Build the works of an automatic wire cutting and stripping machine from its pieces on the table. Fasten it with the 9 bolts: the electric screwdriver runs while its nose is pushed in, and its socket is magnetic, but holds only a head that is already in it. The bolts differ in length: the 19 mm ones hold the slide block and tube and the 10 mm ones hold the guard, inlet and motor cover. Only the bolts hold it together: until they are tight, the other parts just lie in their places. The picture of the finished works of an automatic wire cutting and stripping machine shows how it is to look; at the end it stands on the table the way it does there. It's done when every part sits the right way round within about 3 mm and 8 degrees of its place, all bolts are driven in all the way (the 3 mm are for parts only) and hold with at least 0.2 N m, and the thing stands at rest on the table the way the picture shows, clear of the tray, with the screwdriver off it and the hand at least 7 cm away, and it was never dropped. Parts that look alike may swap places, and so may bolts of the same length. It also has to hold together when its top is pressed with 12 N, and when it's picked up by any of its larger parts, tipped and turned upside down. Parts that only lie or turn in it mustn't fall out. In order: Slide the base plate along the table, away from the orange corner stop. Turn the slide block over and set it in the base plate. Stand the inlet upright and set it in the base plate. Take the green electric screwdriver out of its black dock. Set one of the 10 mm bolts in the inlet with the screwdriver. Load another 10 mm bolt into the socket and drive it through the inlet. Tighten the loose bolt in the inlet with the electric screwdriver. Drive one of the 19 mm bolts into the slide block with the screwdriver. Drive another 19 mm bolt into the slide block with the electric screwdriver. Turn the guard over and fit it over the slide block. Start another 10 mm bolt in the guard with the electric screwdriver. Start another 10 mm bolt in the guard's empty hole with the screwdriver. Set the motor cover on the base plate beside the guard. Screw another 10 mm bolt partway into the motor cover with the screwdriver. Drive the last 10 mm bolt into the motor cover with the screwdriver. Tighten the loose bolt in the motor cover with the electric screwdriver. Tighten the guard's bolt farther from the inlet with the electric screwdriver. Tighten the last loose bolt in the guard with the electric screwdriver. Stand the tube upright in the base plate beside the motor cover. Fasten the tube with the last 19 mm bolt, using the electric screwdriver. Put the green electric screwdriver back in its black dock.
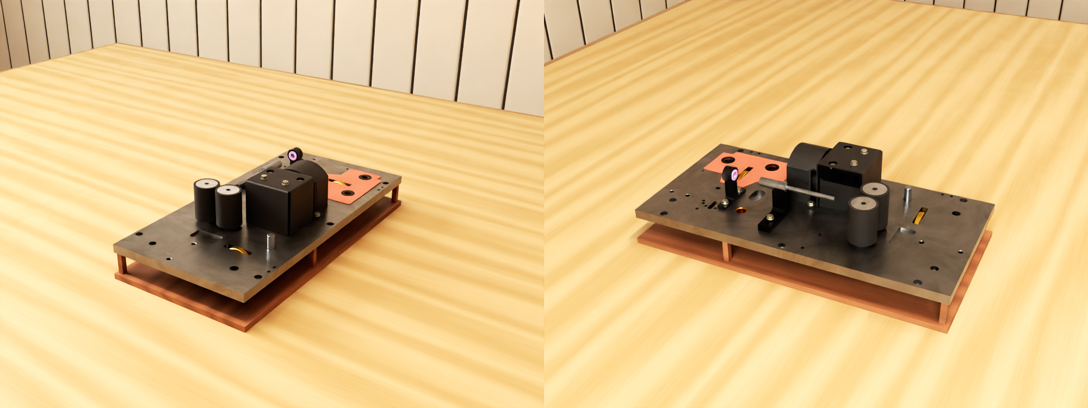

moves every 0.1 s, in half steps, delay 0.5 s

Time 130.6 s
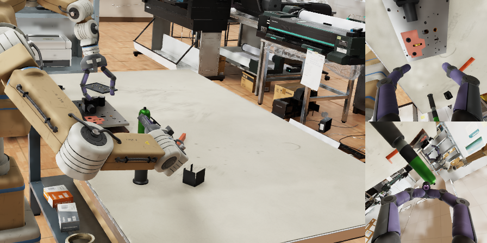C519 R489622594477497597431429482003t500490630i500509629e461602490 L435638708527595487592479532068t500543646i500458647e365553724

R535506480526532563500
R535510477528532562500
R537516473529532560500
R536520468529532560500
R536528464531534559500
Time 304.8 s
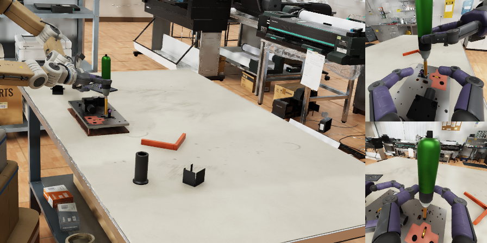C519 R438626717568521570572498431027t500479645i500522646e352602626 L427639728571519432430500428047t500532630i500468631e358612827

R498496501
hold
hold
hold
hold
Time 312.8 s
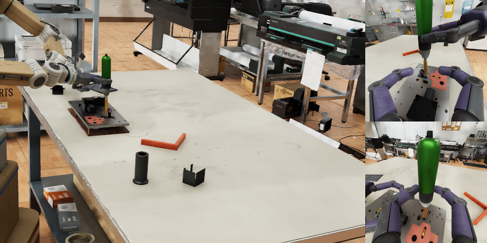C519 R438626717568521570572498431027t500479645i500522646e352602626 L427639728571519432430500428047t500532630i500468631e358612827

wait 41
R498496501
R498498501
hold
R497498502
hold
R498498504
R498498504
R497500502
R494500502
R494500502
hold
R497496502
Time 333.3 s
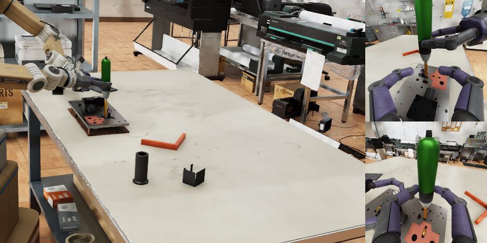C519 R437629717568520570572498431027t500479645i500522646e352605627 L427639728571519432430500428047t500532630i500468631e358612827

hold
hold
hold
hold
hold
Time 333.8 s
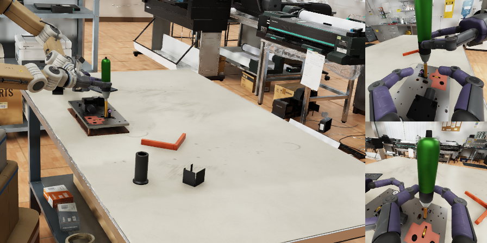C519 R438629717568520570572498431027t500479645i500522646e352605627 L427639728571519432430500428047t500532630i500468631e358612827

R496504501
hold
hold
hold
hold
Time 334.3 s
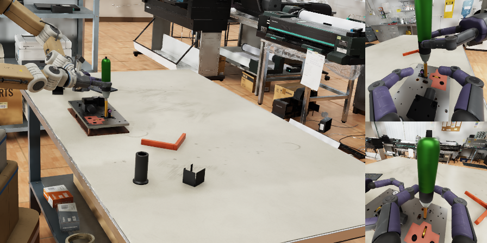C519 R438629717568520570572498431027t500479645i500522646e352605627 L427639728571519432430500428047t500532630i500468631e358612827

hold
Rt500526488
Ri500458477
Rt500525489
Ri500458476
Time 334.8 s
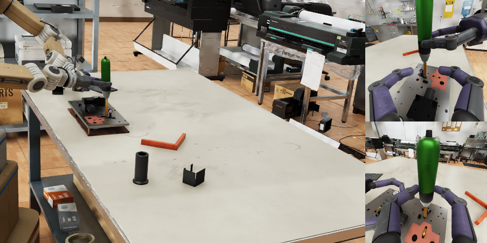C519 R437629717568520571572498431027t500479645i500523646e352605627 L427639728571519432430500428047t500532630i500468631e358612827

hold
Rt500526488
Rt500527488i500459478
hold
hold
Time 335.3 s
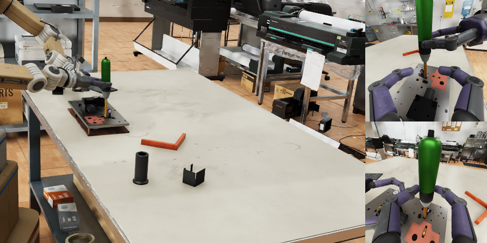C519 R437629717568520571572498431027t500480645i500523647e352605627 L427639728571519432430500428047t500532630i500468631e358612827

hold
hold
hold
hold
hold
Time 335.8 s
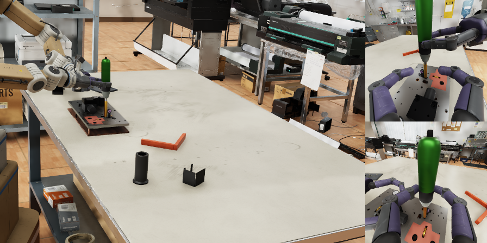C519 R437629717568520571572498431027t500479645i500522646e352605627 L427639728571519432430500428047t500532630i500468631e358612827

hold
hold
hold
hold
hold
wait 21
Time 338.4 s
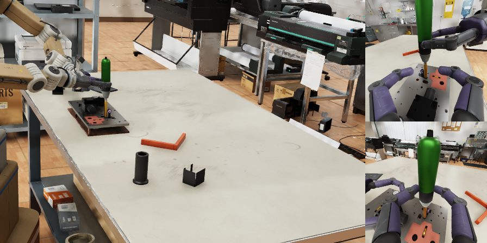C519 R437629717568520571572498431027t500479645i500522646e352605627 L427639728571519432430500428047t500532630i500468631e358612827

hold
hold
hold
hold
hold
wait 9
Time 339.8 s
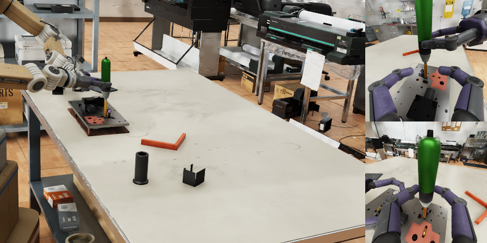C519 R437629717568520571572498431027t500479645i500522646e352605627 L427639728571519432430500428047t500532630i500468631e358612827

hold
hold
hold
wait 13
Ri500459477
hold
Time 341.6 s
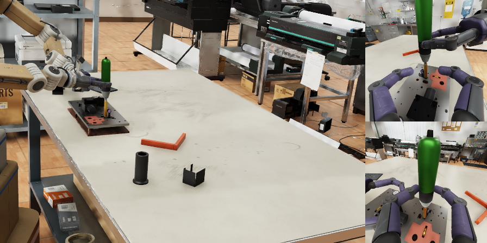C519 R437629717568520571572498431027t500479645i500522646e352605627 L427639728571519432430500428047t500532630i500468631e358612827

hold
hold
hold
hold
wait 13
Li500501500
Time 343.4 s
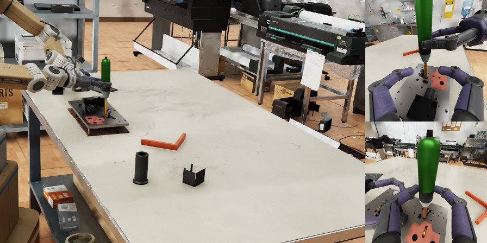C519 R437629717568520571572498431027t500479645i500522646e352605627 L427639728571519432430500428047t500532630i500468631e358612827

R497502500 L499498508500500503500t500490500i500512500
R498498501 L497500520498500507500
R497492502 L496504538496500515500t500487500i500512500
R497486502 L492508558493500525500t500491500i500506500
R498472501 L493508579494500532500i500505500e478486568
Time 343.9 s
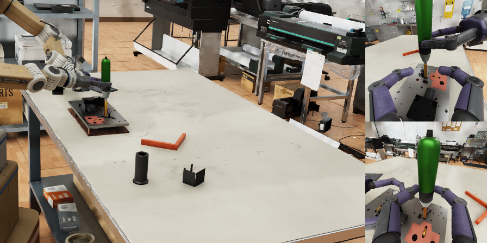C519 R437629717568520571572498431027t500479645i500522646e352605627 L427639728571519432430500428047t500532630i500468631e358612827

R498456501 L491512596494500539500t500506499i500502499e465492575
R494448505496496495500 L491516603493500542500t500504499i500506498e459494569
R486452508491490491500 L490516601493502542500t500500498i500508497e464490559
R482458513487482485500 L491516603498502541500e465498543
R475472520482474479500 L492516600502502540500t500496499i500506498e467516522
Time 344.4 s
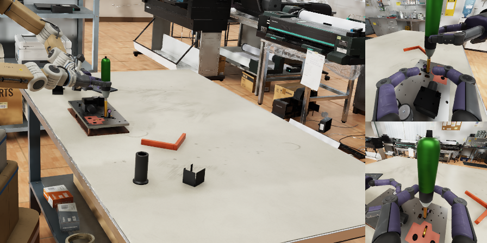C519 R437629717568521570572499431027t500479645i500522646e352604627 L427641735569524431431491428021t500518630i500481631e356610834

R464482529480468473500 L494518604506502538500t500497499i500503499e479518505
R452488535476464468500 L495520605508504539500t500497500e499504498
R443494544477462465500 L494518604512504536500t500498502i500494503e518484497
R439502549480462465500 L495516598516502535500i500494503
R435506553483462463500 L495516598522502533500
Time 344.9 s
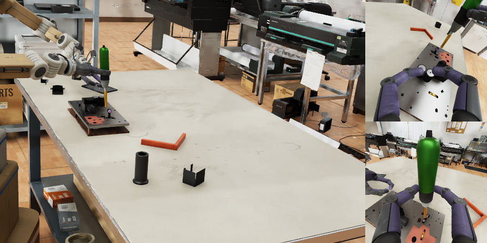C519 R435618719564521574576490436027t500479645i500522646e353598624 L425645760557543430439465429013t500518629i500489629e346609850

R429508555484462462500 L496518600525502531500
R420512561486460461500 L494518601530500530500
R419514562488462459500i500460478 L494518596534498530500
R417520563492462459500e520508530 L492518595538496529500
R424526558495462459500 L493518592542496527500
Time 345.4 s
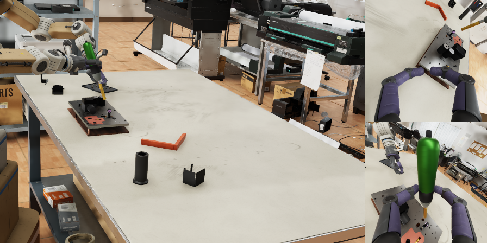C519 R423617729545521587584457467027t500478645i500522646e356595625 L423651787539563433451452427010t500515630i500488630e345608853

R424534558495462456500t500528487 L492520595545494524500
R425538557498462457500 L491518596549494523500
R431544555501464457500 L490516589547492520500
R439548552503464456500 L492512580545492517500
R445554547504464458500 L490512561537494513500
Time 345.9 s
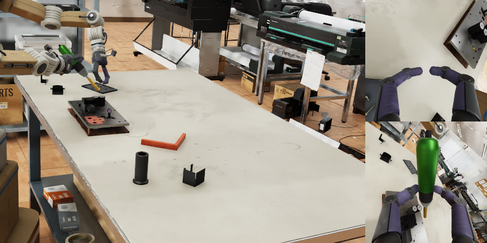C519 R403621745521520596569428499027t500478646i500522646e359596630 L421657813520585452464461415012t500515630i500486631e355594852

R451560541507464458500 L492504543528496507500e532480422
R455564533508466460500 L494496526517498503500
R463560524508472464500 L497492510
R472550516507478472500
R480536510506484481500 L492496496503500500500
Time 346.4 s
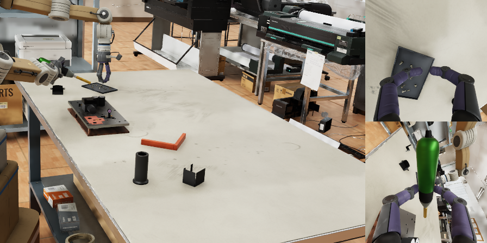C519 R384633760496517598533407517027t500478646i500522646e363602641 L419664837503599487475488404012t500515630i500486631e366582840

R489518505503492490500
hold
hold
hold
hold
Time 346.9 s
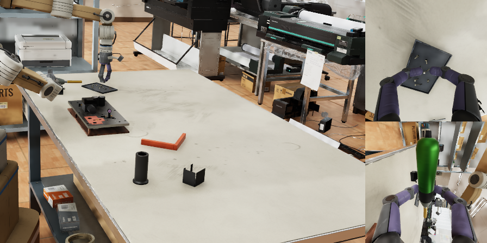C519 R373649768473515595497401514027t500478646i500522646e365607657 L420664844500600499477499403012t500515630i500486631e371579830

hold
hold
hold
hold
hold
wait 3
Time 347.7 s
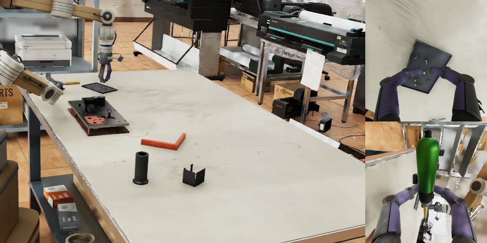C519 R372652769471515594492401513027t500478646i500522646e365608660 L420664844500600500477500403012t500515630i500486631e371579830

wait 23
Lt500498500i500501500
L493498498t500498499i500502499
L492506496t500495498i500506497
L492516496500502500500t500493496i500510494
Re501500504 L492524496i500510495e501520487
L493526498501502502500t500496498i500507497e499518486
Ri500461479 L495520496t500504503i500495504
L480526497
R499494498502500499500 L484514499498502504500
L493502500t500502501i500497502
hold
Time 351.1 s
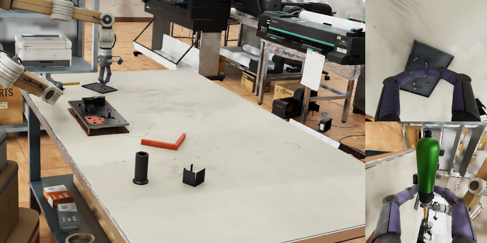C519 R372652769471515594492401513027t500478646i500522646e365609659 L419669844500600500476500403000t500508627i500494626e371583829

R498496497 L493496498
hold
hold
hold
hold
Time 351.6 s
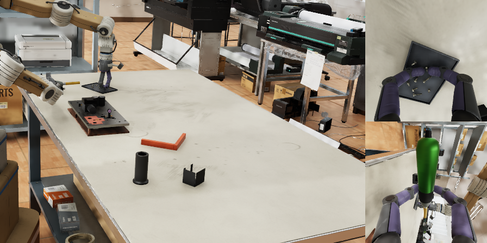C519 R372651769471514595492401513027t500478646i500522646e365608660 L419673844499600500475500403006t500512630i500489630e370585827

L492496496
L492498496
L492500496t500498500i500501500
Lt500495500i500505500
hold
L492500499t500496500i500505500
Lt500501500i500501500
Lt500499499i500503498
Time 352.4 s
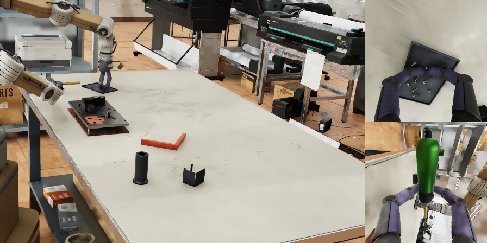C519 R372652769471514595492401513027t500478646i500522646e365608659 L420674844499600500475500403007t500512630i500489631e370585827

L492498496t500498499i500504498
hold
L492498496i500504498
Lt500497499i500505498
hold
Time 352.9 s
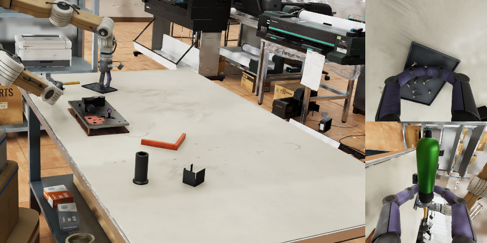C519 R372651769471514595492401513027t500478646i500522646e365608659 L420674844500600500475500403000t500507629i500493630e370585827

hold
L490500497
hold
hold
hold
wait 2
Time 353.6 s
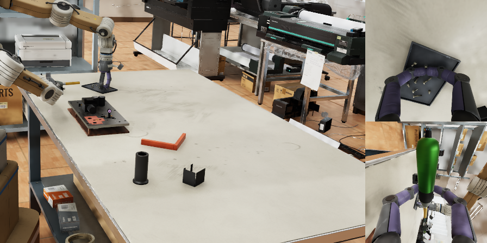C519 R372651769471514595492401513027t500478646i500522646e365608659 L420674844499600500475500403000t500507629i500493630e370585827

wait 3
L492496496
L492494496
L493490498e501500492
L492486499i500505497
Lt500497498i500506497
L492492496
hold
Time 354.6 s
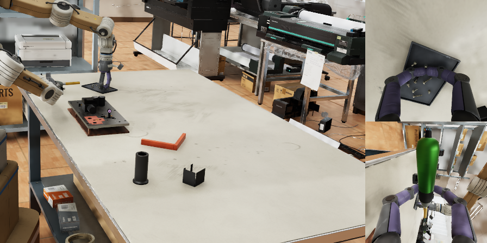C519 R372652769471514595492401513027t500478646i500522646e365608659 L420674844499600500475500403000t500507629i500493630e370585827

hold
hold
hold
hold
hold
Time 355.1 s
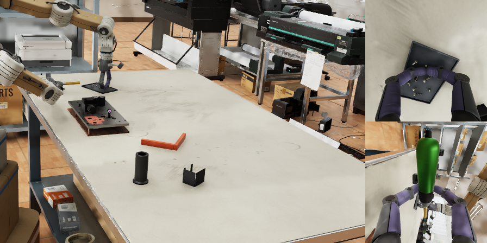C519 R372652769471514595492401513027t500478646i500522646e364608660 L420673844499600500475500403000t500507630i500494630e371585826

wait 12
Rt500529486
hold
hold
hold
hold
L490492497
L492488499
L490480497500502500500e501490504
L490468493500510500500e498478524
L489454485500524500500e493466548
L492440479500540500500
L492430469500552500500
L489430458500562500500e491454531
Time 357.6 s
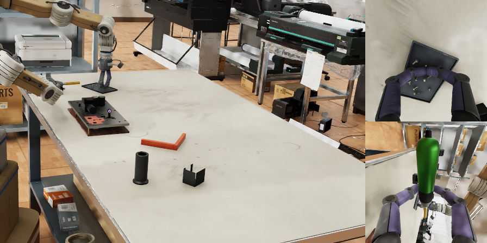C519 R372652769471514595492401513027t500478646i500522646e364608660 L420672845499600500475500403000t500507630i500494630e371585826

L488434449500570500500e496446518
L487442445500574503500e502444499
Re501500504 L490448438498574501500e505442484
L488458439500572503500e507448475
L490460435498574501500
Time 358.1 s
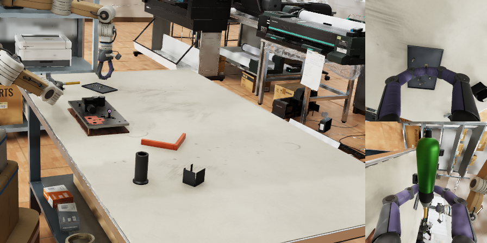C519 R372651769471514595492401513027t500478645i500522646e364608660 L420659840500600500446500416000t500507630i500494630e368576837

L487480438500572503500
L490482435500570500500
L488490432500572500500e511482467
L484496430498572501500
L479502431498572501500
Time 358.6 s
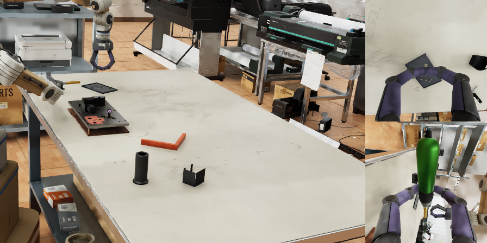C519 R372651769471514595492401512027t500478646i500522646e365608659 L418646826500600501406500466000t500507630i500494630e367561840

L473512433500572500500
L470516432500572500500
L466522433500570500500
L468524442498560501500
L470522455498548501500
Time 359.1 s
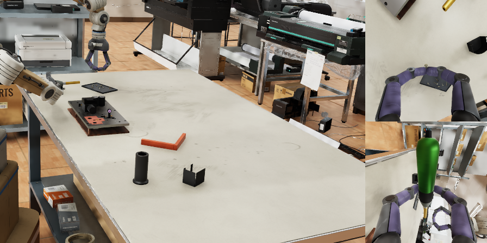C519 R372651769471514595492401512027t500478646i500522646e364607660 L415644809499600500405499530000t500507630i500494630e369555833

L478516469500534500500
L485510483500520500500
hold
L496498498
hold
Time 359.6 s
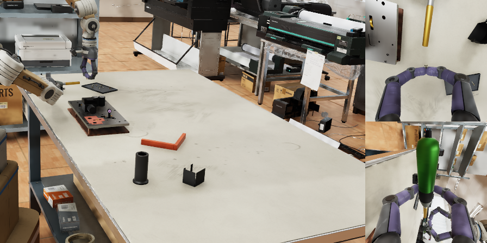C519 R372651768471514595492401512027t500478646i500522646e364608660 L408649793499600501438499579000t500507630i500494630e371556827

hold
Ri500461480
hold
hold
hold
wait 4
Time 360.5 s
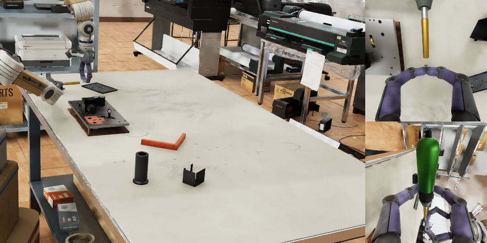C519 R372651768471514595492401512027t500478645i500522646e364608660 L406651790499600501449499586000t500507630i500494630e372557825

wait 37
L492500499
L488502497
L488502497
L489500495
L489498495
L489498495
hold
L496496498
hold
hold
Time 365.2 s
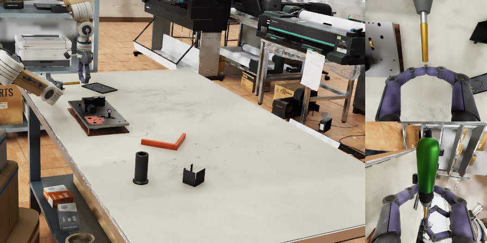C519 R372651768471514595492401512027t500478645i500522646e364608660 L404652789500600501449499586000t500507630i500494630e372558825

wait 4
L496498498
L495496496
hold
hold
Li500506496
hold
hold
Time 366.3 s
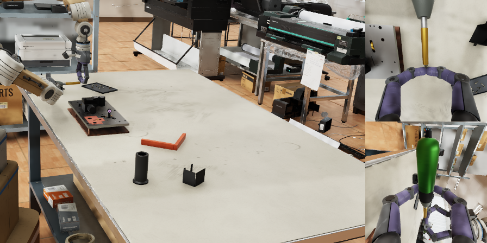C519 R372651768471514595492401512027t500478645i500522646e364608660 L403652789499600501448499586000t500507630i500494630e372558825

hold
L497498500
L497500500
hold
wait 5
L497496500
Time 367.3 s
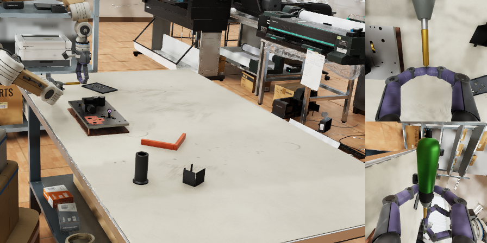C519 R372652768471514595492401513027t500478645i500522646e364608660 L403653788499600501449499586000t500507630i500494630e372558825

L498494501
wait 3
Lt500497499
hold
hold
L496498501
L494498499
hold
hold
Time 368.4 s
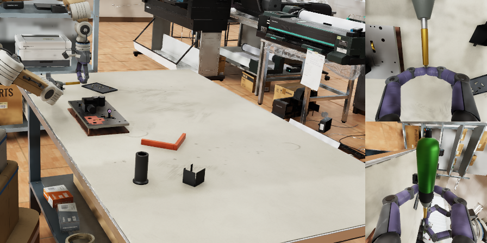C519 R372651768471514595492401512027t500478645i500522646e364608660 L403652789499600501449499586000t500507630i500494630e372558825

L497498500
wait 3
L496496498
L495496496
L494498495
R497496500499500498500 L492498496
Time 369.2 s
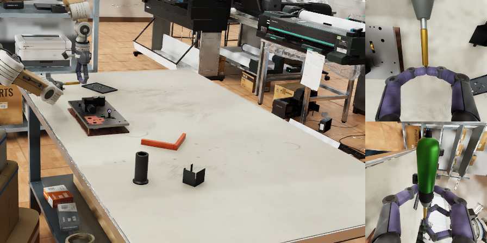C519 R372652768471514595492401513027t500478645i500522646e364608660 L403652789499600501449499586000t500507630i500494630e372558826

R498494501488500494500
R498492501475500486500
R498490501467500479500 Lt500497498
R497488500465500479500
R497488500465500479500
R498490501465500479500
R497490502463500477500
